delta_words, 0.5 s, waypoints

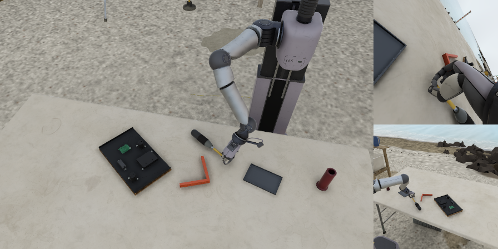R 178 1109 735, -4 100 5, -74 0 -68, 0, tips 15 34 90, 16 45 91, 5 37 57, -8 35 51. Base. Camera 1125, -1 76 65, 100 1 0

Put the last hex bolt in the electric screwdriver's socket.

R left 1 down 2 away 2 tipaway 0t500501499i500499499m500500500r500500500
